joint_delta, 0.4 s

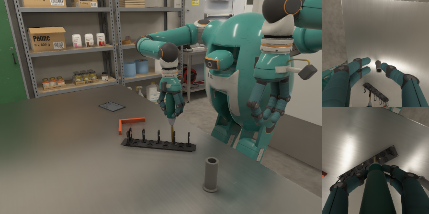R joints 87 31 -70 100 81 -88 -25, 408 17 904, 0 5 -100, -35 94 5, 26, tips 0 -22 145, 12 21 146, -12 21 146. L joints 69 93 -47 99 -80 97 26, 424 433 1041, 0 0 -100, 100 0 0, 22, tips 0 20 145, 12 -19 147, -12 -18 146. Torso joints 474. Base. Camera 883 732 1259, -48 -80 -36, -85 52 -2

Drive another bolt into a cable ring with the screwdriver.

R494497494499491505501485t500527488i500479492m500479492 L501500501498500501499501t500499500i500500500m500500500 B500500500
